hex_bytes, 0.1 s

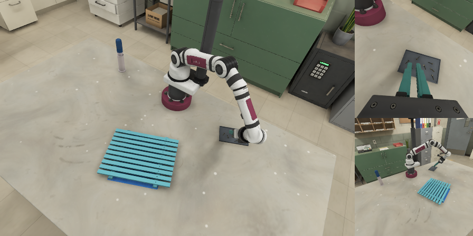R 344 833 653, -4 76 65, 100 0 7, 11. Camera 902, 7 75 65, 100 -9 0

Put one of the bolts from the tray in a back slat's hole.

7D57EA81D82488E7E1DCB
